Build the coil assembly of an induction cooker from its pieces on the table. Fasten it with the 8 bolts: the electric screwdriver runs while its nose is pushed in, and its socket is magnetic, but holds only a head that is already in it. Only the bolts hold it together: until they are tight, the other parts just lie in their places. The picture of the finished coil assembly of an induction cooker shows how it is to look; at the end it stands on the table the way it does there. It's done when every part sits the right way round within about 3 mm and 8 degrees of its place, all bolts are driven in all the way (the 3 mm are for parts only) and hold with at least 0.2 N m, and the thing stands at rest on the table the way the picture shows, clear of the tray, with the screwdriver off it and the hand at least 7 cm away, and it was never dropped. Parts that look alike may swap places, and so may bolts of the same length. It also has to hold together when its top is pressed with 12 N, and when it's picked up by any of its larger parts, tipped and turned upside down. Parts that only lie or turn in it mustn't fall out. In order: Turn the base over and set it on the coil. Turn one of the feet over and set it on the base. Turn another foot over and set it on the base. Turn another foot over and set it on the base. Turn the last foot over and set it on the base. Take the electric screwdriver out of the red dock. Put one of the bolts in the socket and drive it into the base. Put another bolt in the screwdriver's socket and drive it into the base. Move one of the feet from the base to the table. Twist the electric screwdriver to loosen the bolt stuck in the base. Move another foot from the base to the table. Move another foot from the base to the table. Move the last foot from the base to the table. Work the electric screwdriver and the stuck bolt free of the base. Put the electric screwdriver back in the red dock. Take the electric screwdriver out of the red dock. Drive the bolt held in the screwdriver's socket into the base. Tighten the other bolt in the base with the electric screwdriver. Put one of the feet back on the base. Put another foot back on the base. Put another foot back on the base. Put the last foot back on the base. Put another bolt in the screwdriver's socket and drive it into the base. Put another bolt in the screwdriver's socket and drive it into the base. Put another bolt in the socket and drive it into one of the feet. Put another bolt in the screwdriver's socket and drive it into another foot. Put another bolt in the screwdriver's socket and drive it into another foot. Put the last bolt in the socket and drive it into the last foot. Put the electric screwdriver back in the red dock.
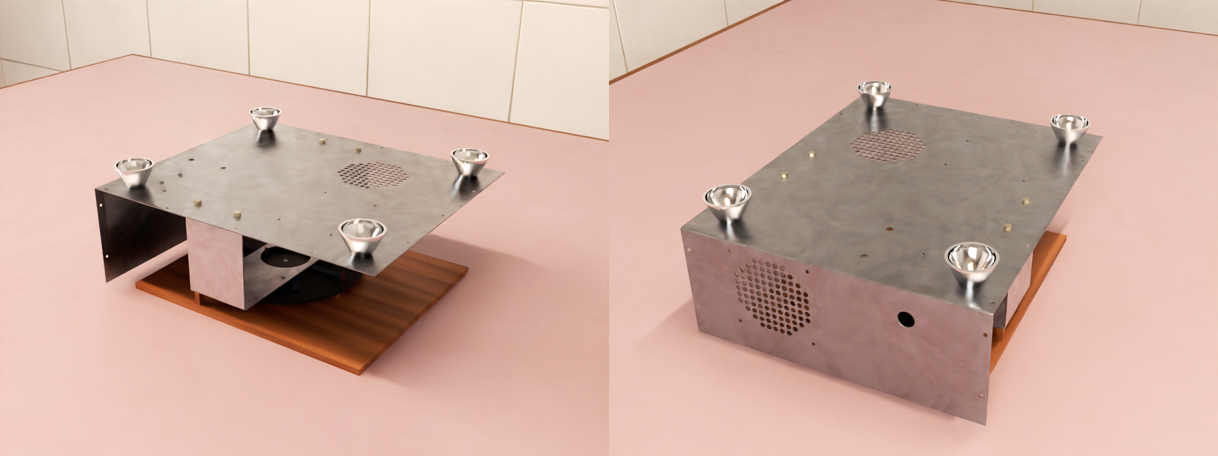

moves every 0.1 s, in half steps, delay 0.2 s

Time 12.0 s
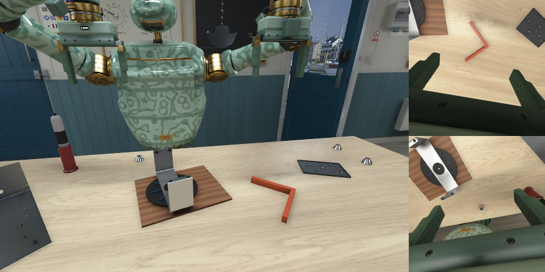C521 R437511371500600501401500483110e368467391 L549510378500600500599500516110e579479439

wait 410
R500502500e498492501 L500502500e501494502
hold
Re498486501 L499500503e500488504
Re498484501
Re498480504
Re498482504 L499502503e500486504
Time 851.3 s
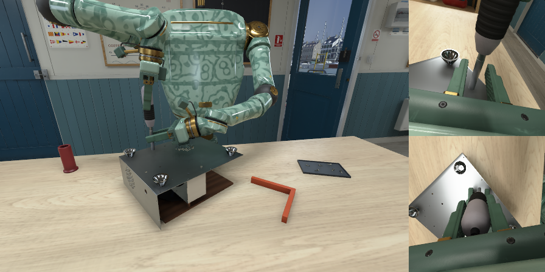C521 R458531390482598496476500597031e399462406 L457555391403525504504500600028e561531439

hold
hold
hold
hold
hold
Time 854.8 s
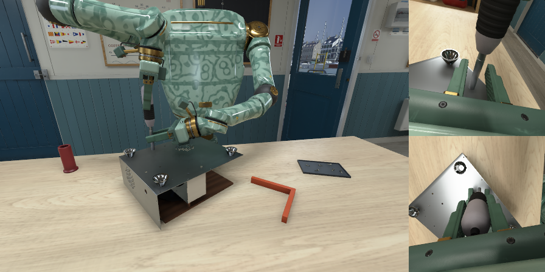C521 R458531390482598496476500597031e398462406 L457555391403525504504500600028e561531439

hold
hold
hold
hold
hold
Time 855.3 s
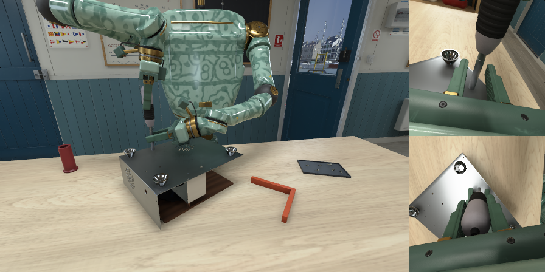C521 R458531390482598496476500597031e398462406 L457555391403525504504500600028e561531439

hold
hold
hold
hold
hold
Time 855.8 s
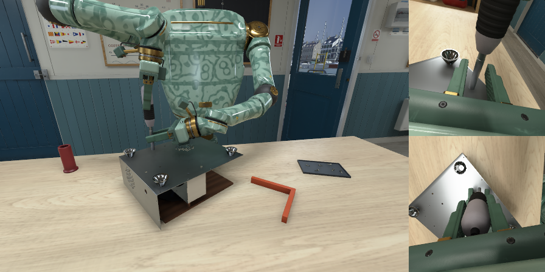C521 R458531390482598496476500597031e398462406 L457555391403525504504500600028e561531439

hold
hold
hold
hold
hold
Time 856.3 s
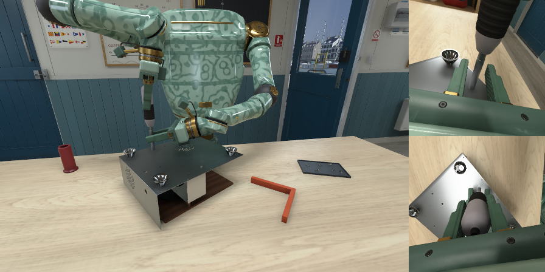C521 R458531390482598496476500597031e398462406 L457555391403525504504500600028e561531439

hold
hold
R500500500
hold
hold
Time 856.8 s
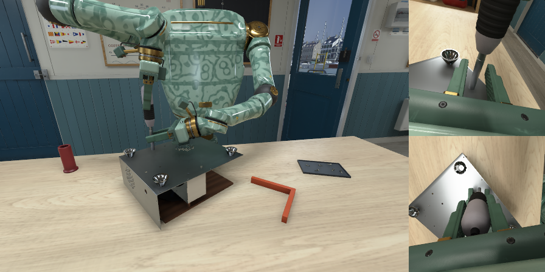C521 R458531390482598496476500597031e398462406 L457555390403525504504500600028e561531439

hold
hold
hold
hold
hold
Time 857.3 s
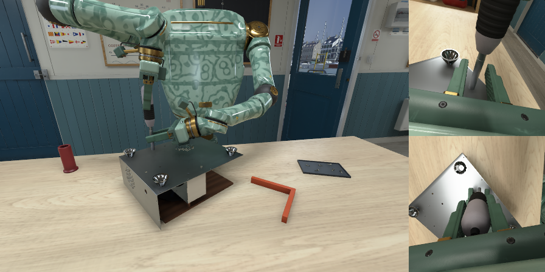C521 R458531390482598496476500597031e398462406 L457555390403525504504500600028e561531439

hold
hold
hold
hold
hold
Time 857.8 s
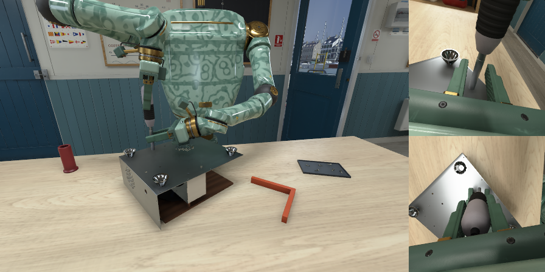C521 R458531390482598496476500597031e398462406 L457555390403525504504500600028e561531439

hold
hold
hold
hold
hold
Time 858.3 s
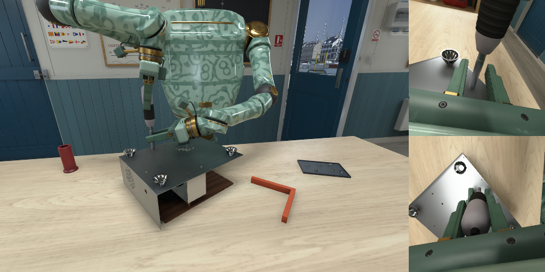C521 R458531390482598495476500597031e399462406 L457555391403525504504500600028e561531439

hold
hold
hold
hold
R502502499504500500500
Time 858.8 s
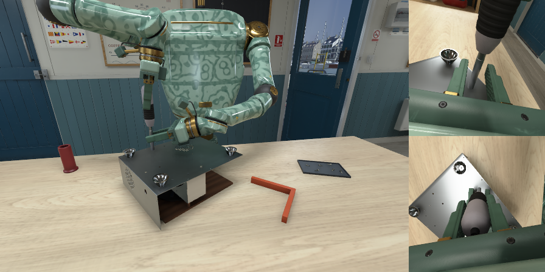C521 R458531391481598494476502597031e399462406 L457555391403525504504500600028e561531439

hold
hold
hold
hold
hold
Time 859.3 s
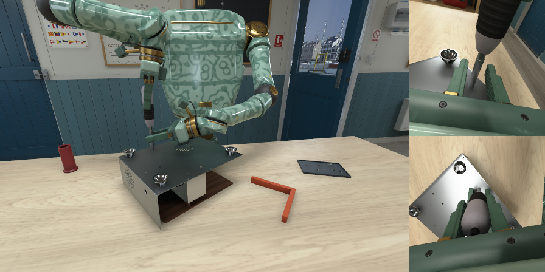C521 R458531391481598493476502597031e399462406 L457555391403525504504500600028e561531439

hold
hold
hold
hold
hold
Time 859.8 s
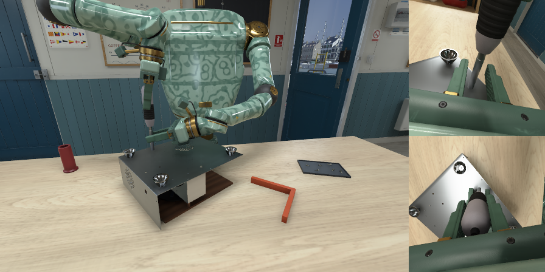C521 R458531391481598493476502597031e399462406 L457555391403525504504500600028e561531439

hold
hold
hold
hold
hold
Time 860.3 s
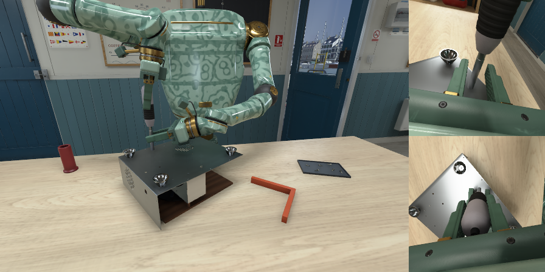C521 R458531391481598493475502597031e399462406 L457555391403525504504500600028e561531439

hold
hold
hold
hold
hold
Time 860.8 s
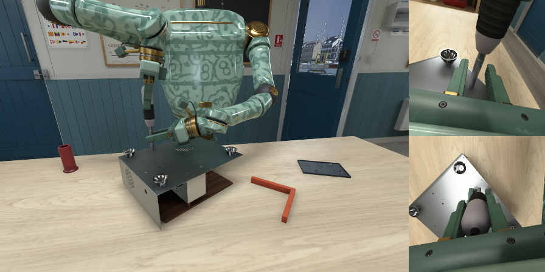C521 R458531391481598493476502597031e399462406 L457555391403525504504500600028e561531439

hold
hold
hold
hold
hold
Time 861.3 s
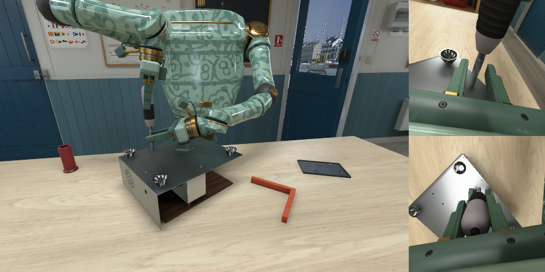C521 R458531391481598493475502597031e399462406 L457555391403525504504500600028e561531439

hold
hold
hold
hold
hold
